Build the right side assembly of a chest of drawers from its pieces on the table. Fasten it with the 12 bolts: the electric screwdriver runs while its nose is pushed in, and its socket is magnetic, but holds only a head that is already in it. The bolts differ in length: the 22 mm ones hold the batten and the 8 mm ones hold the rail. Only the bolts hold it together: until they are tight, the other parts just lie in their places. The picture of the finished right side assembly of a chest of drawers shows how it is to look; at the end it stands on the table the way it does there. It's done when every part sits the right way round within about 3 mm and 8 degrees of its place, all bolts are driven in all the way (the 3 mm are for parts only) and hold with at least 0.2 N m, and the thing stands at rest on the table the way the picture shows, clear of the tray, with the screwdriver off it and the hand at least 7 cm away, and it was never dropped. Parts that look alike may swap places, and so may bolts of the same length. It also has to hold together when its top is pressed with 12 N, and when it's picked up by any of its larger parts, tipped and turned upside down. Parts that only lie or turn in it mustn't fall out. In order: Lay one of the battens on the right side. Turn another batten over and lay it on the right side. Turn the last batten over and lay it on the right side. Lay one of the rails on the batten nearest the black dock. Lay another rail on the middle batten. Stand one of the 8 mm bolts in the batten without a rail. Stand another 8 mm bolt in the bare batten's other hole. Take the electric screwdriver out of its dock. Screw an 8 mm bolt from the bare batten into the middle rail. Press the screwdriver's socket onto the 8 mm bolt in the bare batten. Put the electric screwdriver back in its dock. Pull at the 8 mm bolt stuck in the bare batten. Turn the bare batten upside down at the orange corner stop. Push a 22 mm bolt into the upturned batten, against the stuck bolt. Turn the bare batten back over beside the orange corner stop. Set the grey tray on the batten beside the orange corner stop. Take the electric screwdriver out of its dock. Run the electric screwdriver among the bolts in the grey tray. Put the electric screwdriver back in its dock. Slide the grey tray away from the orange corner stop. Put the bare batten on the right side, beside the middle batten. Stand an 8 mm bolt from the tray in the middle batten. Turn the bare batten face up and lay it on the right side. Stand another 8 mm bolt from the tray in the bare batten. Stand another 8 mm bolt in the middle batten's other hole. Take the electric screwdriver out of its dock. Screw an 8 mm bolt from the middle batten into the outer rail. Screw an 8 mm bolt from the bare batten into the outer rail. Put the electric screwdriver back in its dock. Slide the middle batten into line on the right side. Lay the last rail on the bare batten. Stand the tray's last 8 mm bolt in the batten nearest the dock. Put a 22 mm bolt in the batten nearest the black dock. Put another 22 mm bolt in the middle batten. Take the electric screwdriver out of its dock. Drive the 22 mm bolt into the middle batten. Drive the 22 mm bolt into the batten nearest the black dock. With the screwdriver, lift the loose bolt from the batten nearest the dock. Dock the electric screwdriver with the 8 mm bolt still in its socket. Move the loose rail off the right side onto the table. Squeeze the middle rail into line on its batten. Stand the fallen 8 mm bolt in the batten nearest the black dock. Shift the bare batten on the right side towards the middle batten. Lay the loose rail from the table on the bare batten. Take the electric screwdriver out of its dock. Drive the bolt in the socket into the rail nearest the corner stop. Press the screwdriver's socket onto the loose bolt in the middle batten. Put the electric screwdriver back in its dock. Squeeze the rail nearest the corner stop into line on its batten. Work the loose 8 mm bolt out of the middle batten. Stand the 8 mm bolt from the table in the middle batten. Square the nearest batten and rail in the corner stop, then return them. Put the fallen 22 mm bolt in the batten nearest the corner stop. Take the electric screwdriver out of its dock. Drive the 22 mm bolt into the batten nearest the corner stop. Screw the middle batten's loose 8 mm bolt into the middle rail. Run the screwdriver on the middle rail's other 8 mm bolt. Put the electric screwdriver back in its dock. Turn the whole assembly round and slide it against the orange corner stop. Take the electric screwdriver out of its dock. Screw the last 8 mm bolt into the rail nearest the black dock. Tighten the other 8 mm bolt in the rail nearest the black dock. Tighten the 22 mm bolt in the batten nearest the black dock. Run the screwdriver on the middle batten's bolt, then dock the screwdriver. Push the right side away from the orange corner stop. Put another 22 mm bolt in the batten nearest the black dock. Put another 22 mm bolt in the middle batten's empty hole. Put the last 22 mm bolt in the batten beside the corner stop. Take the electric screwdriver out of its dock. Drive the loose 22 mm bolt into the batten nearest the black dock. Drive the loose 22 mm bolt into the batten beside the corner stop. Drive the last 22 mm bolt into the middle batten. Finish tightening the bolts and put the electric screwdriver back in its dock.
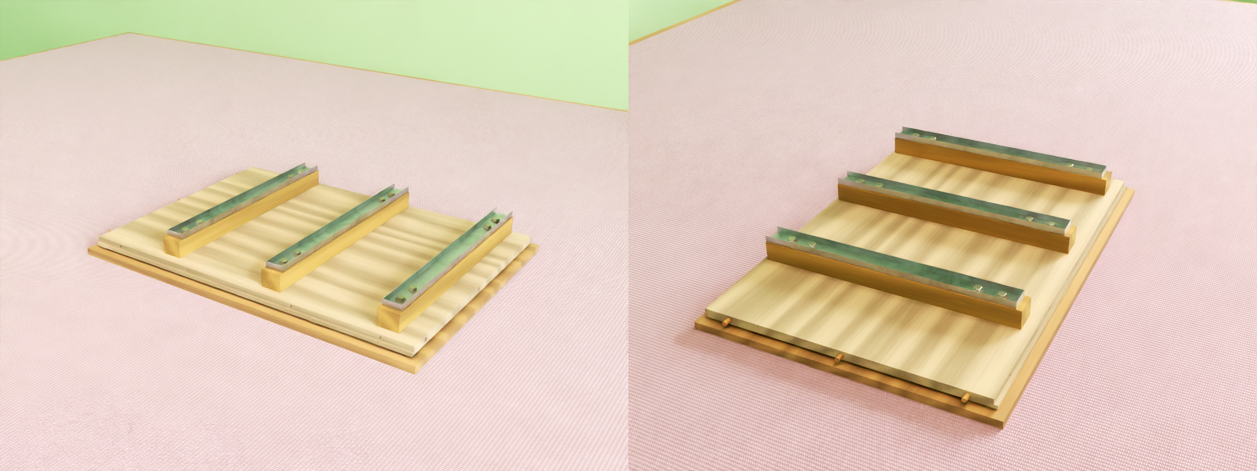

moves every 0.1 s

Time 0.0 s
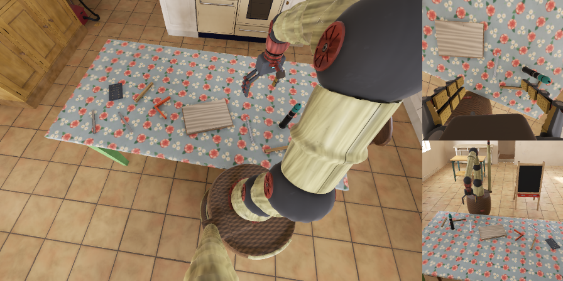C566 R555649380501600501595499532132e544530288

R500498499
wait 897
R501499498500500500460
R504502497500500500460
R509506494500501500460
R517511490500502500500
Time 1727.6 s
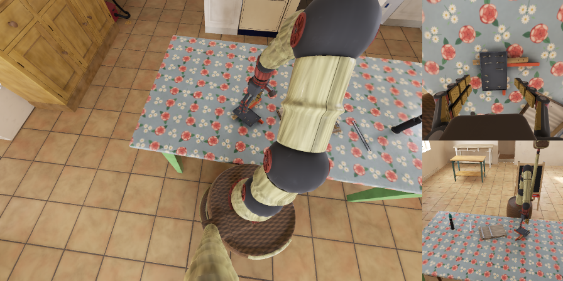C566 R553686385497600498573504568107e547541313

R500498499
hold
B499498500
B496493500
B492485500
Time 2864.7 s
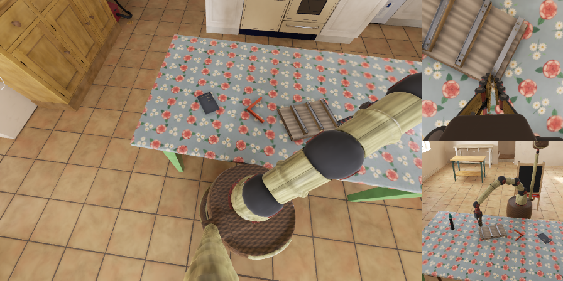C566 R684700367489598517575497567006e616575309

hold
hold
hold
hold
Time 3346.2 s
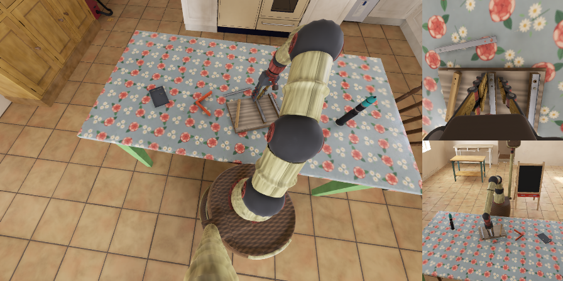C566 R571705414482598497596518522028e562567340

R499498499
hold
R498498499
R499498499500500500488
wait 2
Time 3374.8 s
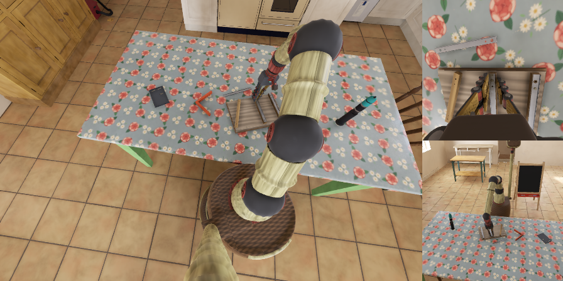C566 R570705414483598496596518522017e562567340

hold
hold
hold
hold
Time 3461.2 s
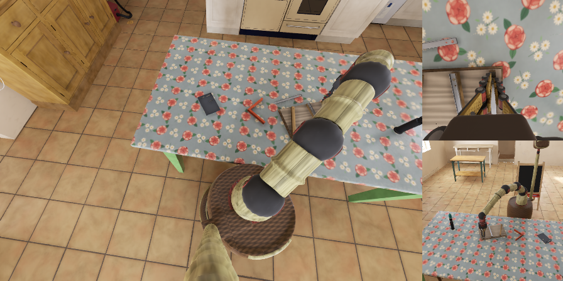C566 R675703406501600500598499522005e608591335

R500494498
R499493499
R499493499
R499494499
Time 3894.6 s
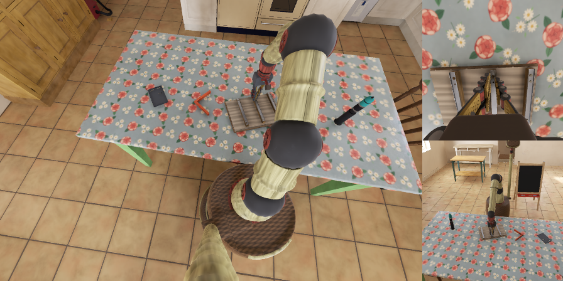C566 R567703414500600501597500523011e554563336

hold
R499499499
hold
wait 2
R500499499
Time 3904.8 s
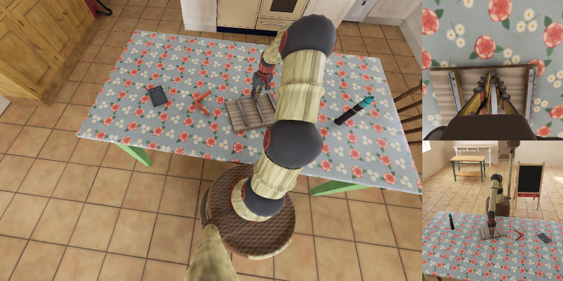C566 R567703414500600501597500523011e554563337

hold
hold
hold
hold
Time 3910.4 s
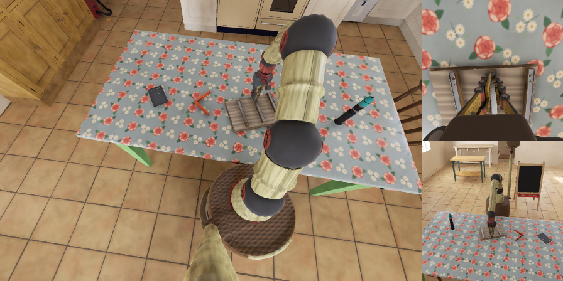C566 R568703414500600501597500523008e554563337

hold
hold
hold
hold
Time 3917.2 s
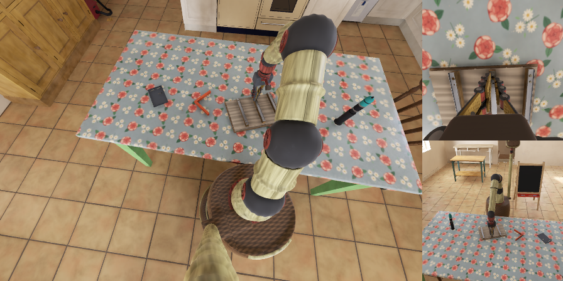C566 R568703414500600501597500523008e554563336

hold
hold
hold
hold
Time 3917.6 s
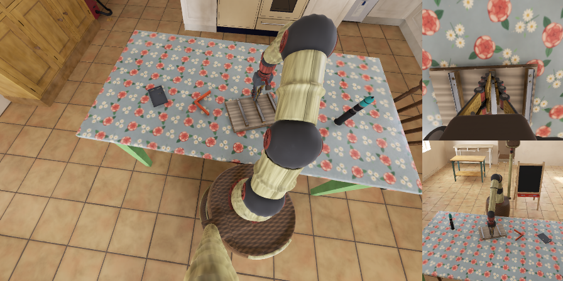C566 R568703414500600501597500523008e554563336

hold
hold
hold
hold
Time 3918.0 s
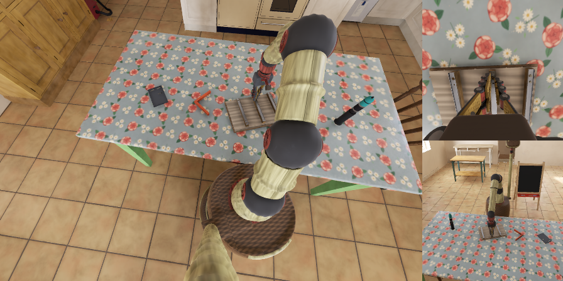C566 R568703414500600501597500523008e554563336

hold
hold
hold
hold
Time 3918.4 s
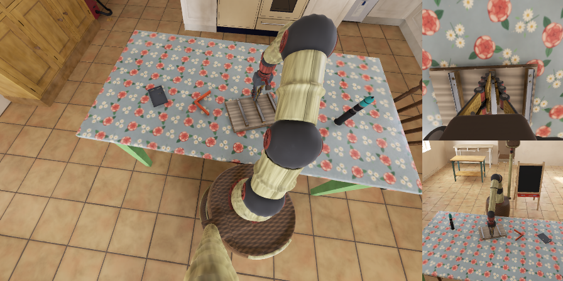C566 R568703414500600501597500523008e554563336

hold
hold
hold
R500499499
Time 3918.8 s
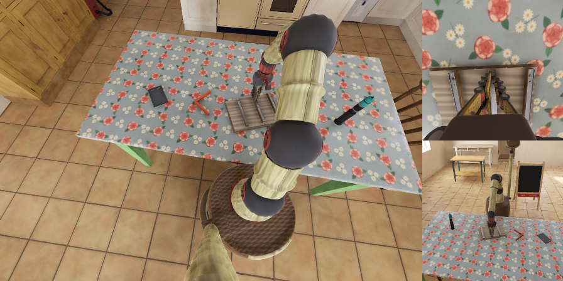C566 R568703414500600501597500523008e554563336

hold
R500500499
R500498499
hold
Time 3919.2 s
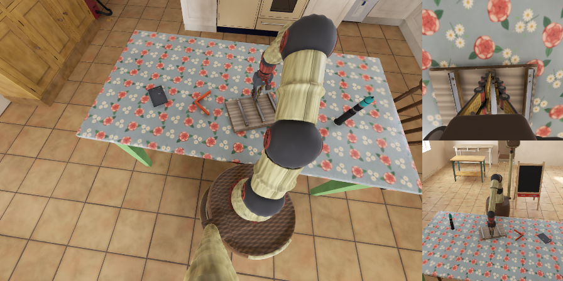C566 R568703414500600501597500523008e555563337

hold
hold
hold
hold
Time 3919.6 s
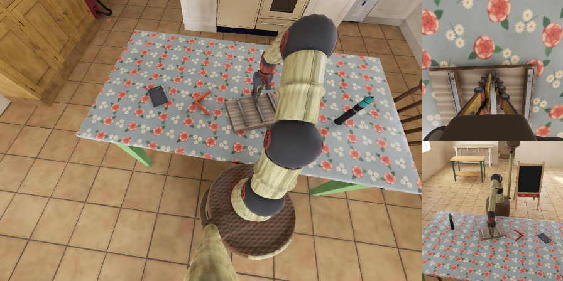C566 R568703414500600501597500523008e554563337

hold
hold
hold
hold
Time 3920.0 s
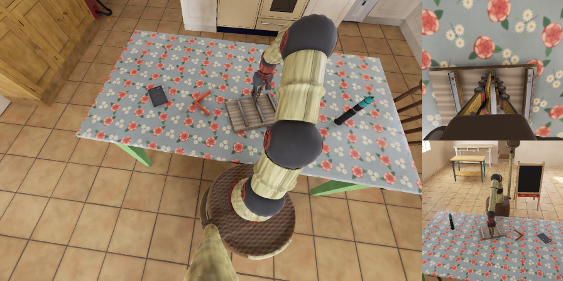C566 R568703414500600501597500523008e554563337

hold
hold
hold
hold
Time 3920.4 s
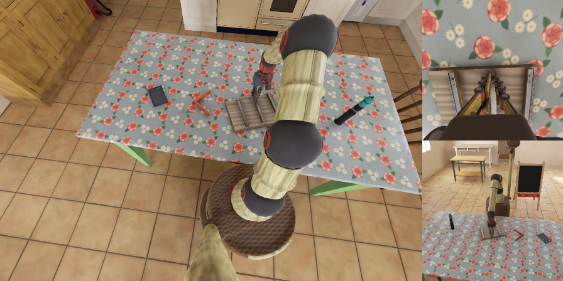C566 R568703414500600501597500523008e554563337

hold
hold
hold
hold
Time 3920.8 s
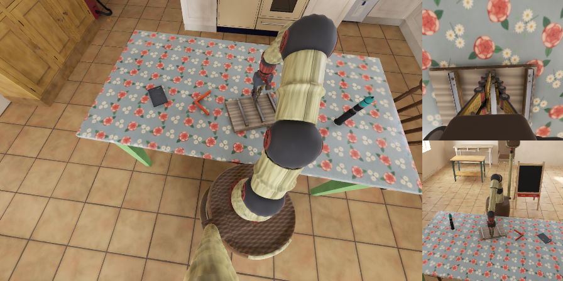C566 R568703414500600501597500523008e554563337

hold
hold
hold
hold
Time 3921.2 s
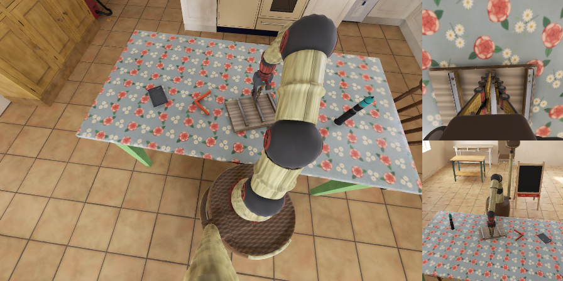C566 R568703414500600501597500523008e554563337

hold
hold
hold
hold
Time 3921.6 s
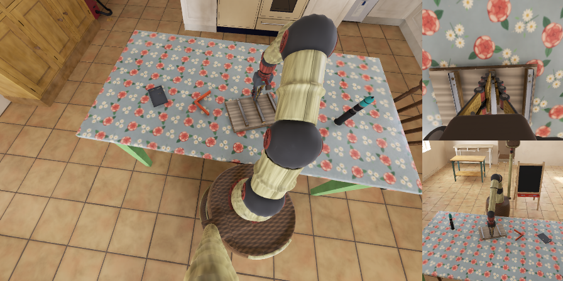C566 R568703414500600501597500523008e554563337

hold
hold
hold
hold
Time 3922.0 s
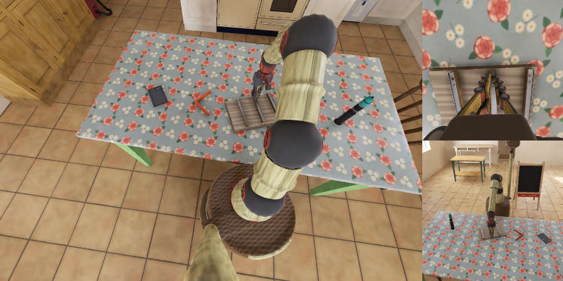C566 R568703414500600501597500523008e554563337

hold
hold
hold
hold
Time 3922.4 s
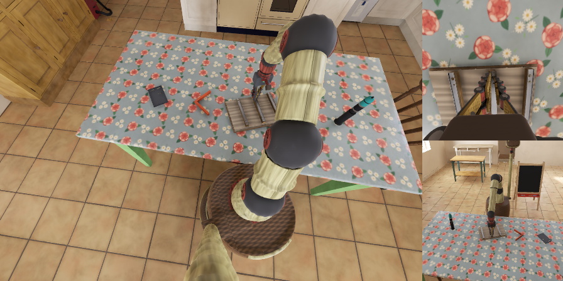C566 R568703414500600501597500523008e554563336

hold
hold
hold
hold
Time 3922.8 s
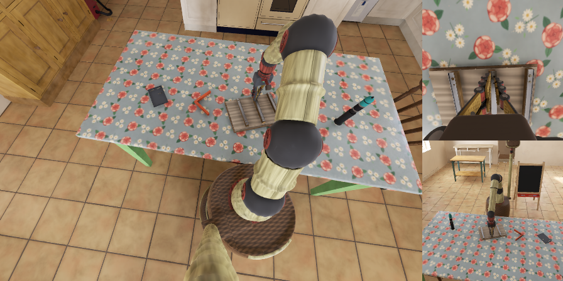C566 R568703414500600501597500523008e554563337

hold
hold
hold
hold
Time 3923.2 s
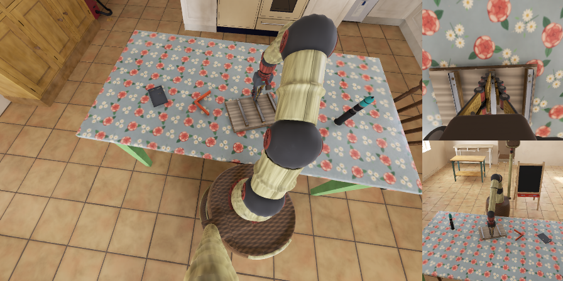C566 R568703414500600501597500523008e554563337

hold
hold
hold
hold
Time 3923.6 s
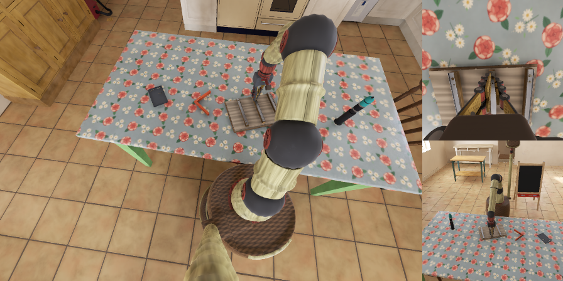C566 R568703414500600501597500523008e554563336

hold
hold
hold
hold
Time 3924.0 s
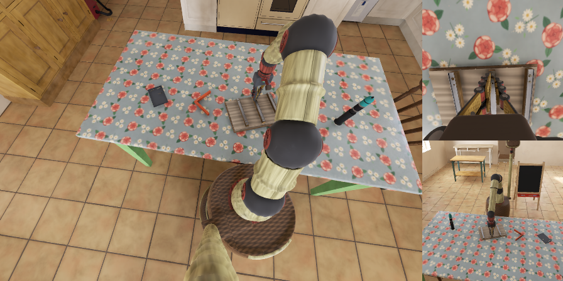C566 R568703414500600501597500523008e554563336

hold
hold
hold
hold
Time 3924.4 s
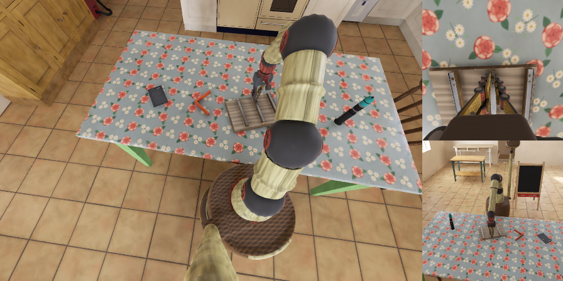C566 R568703414500600501597500523008e554563336

hold
hold
hold
hold
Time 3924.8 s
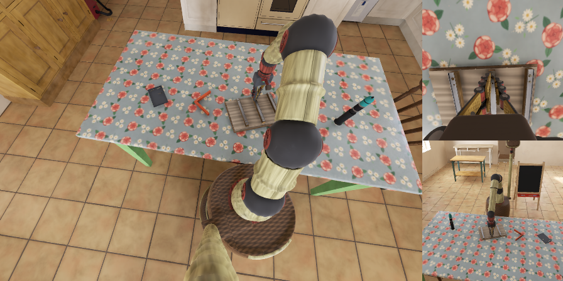C566 R568703414500600501597500523008e554563336

hold
hold
hold
hold
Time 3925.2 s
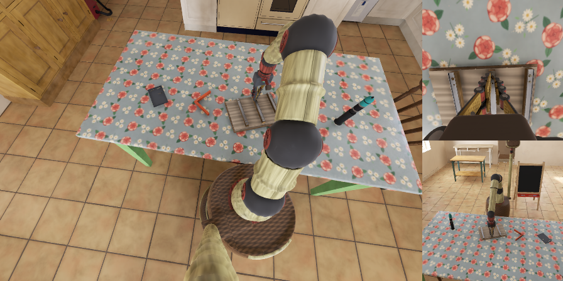C566 R568703414500600501597500523008e554563336

hold
hold
hold
hold
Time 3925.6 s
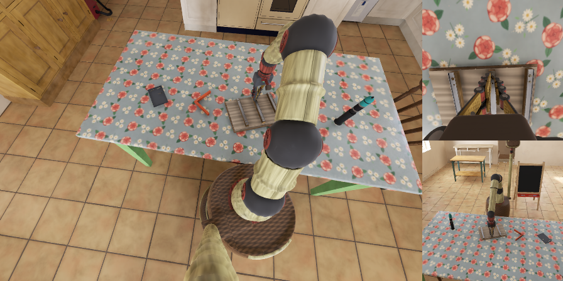C566 R568703414500600501597500523008e554563336

hold
hold
hold
hold
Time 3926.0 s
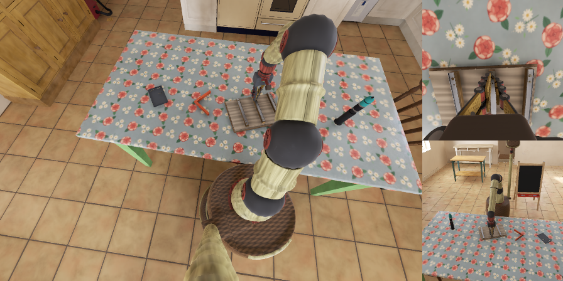C566 R568703414500600501597500523008e554563336

hold
hold
hold
hold
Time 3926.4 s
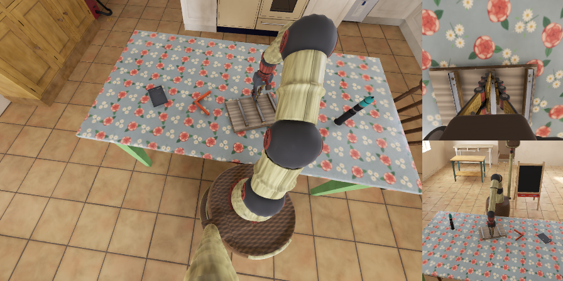C566 R568703414500600501597500523008e554563336

hold
hold
hold
hold
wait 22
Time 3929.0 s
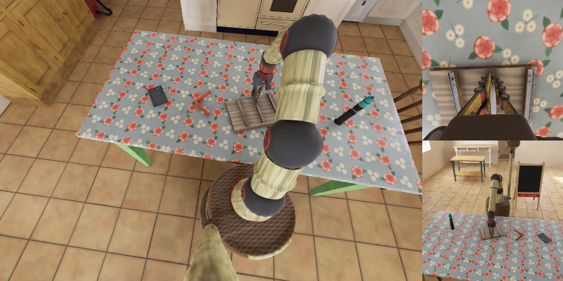C566 R568703414500600501597500523008e554563336

R499499499
R499500498
hold
hold
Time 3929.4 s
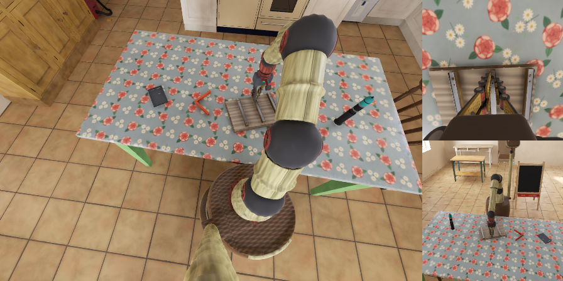C566 R568703414500600501597500523008e554563337

hold
R499499499500500500497
hold
hold
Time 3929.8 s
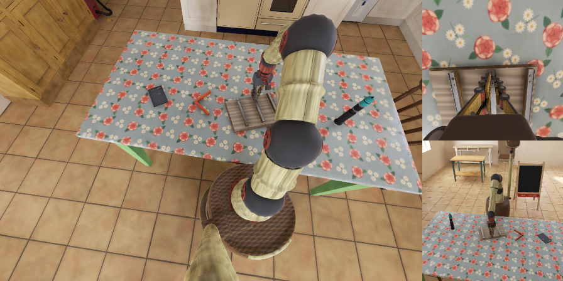C566 R568703414500600501597500523006e554563337

hold
hold
hold
hold
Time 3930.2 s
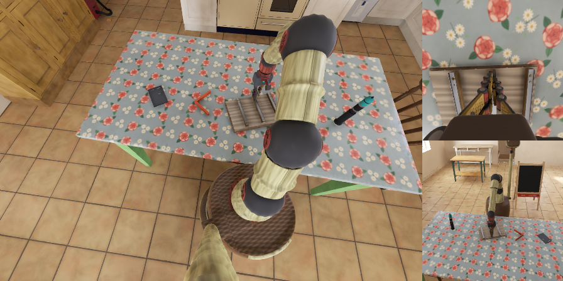C566 R568703414500600501597500523000e554563337

hold
hold
hold
hold
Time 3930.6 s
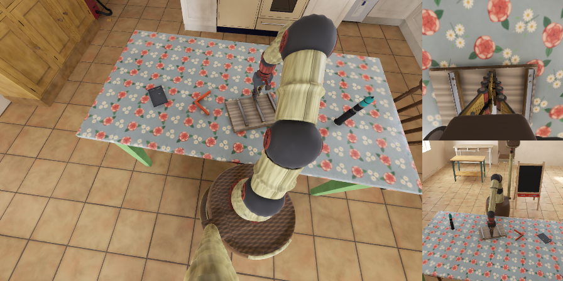C566 R568703414500600501597500523000e554563337

hold
hold
hold
hold
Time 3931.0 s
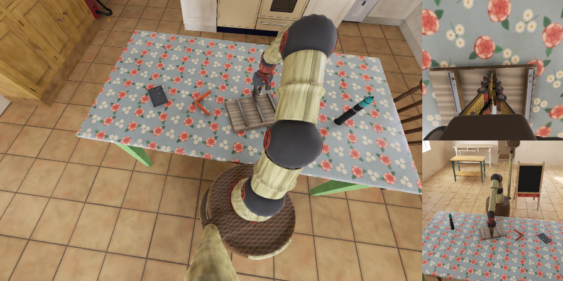C566 R568703414500600501597500523000e554563337

hold
hold
hold
hold
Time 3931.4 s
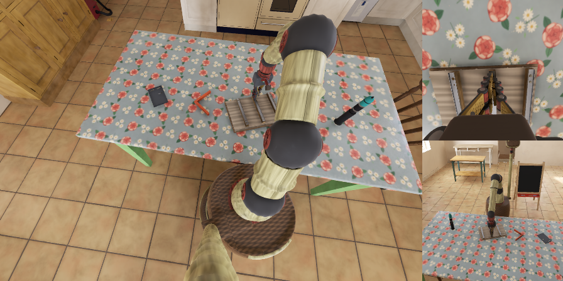C566 R568703414500600501597500523000e554563337

hold
hold
hold
hold
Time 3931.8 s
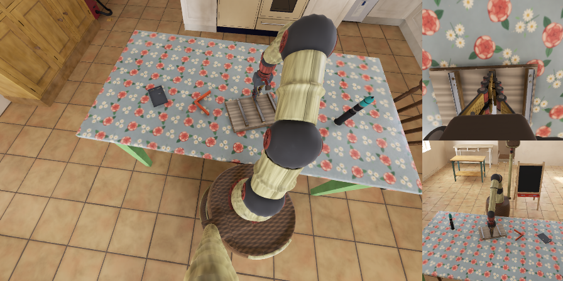C566 R568703414500600501597500523000e554563337

hold
hold
hold
hold
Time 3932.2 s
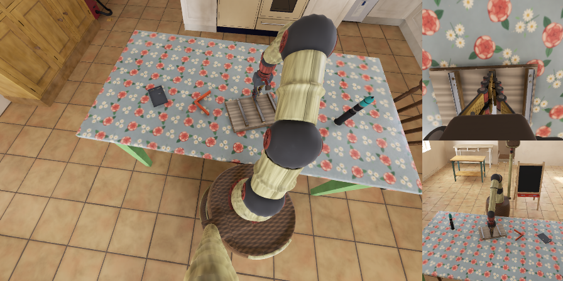C566 R568703414500600501597500523000e554563337

hold
hold
hold
hold
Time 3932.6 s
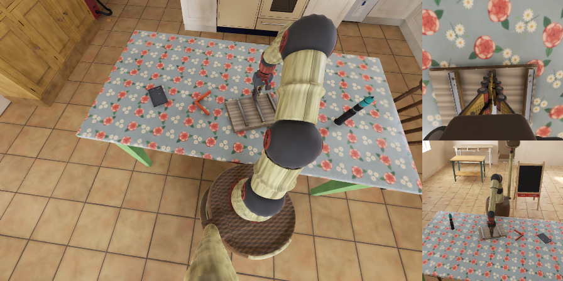C566 R568703414500600501597500523000e554563337

hold
hold
hold
hold
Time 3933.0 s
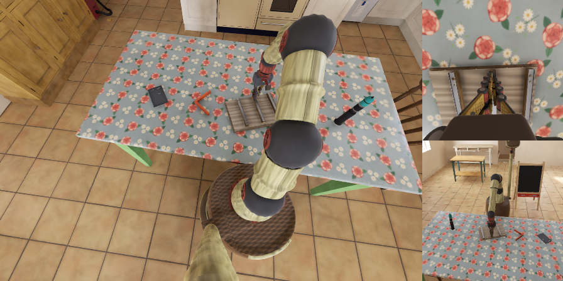C566 R568703414500600501597500523000e554563337

hold
hold
hold
hold
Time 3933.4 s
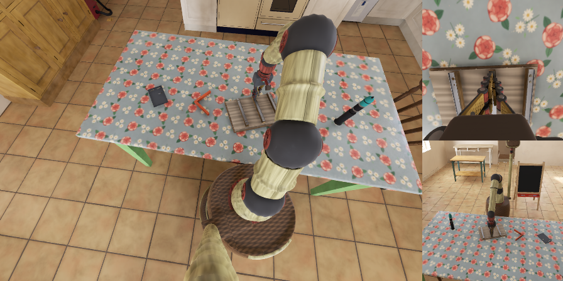C566 R568703414500600501597500523000e554563337

hold
hold
hold
hold
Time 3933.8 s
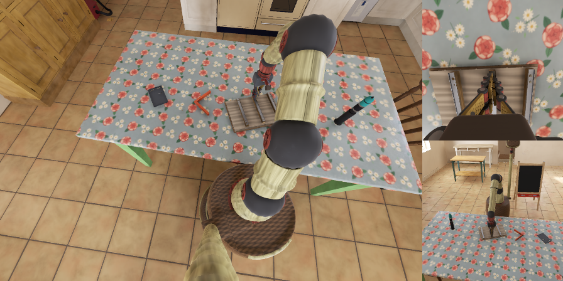C566 R568703414500600501597500523000e554563337

hold
hold
hold
hold
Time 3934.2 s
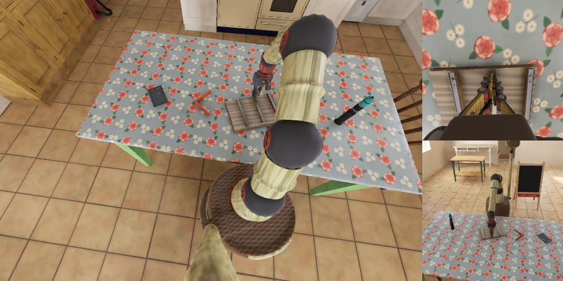C566 R568703414500600501597500523000e554563337

hold
hold
hold
hold
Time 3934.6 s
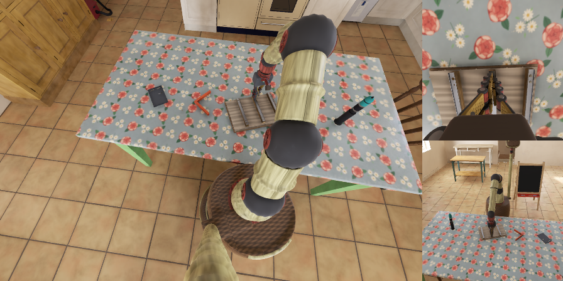C566 R568703414500600501597500523000e554563337

hold
hold
hold
hold
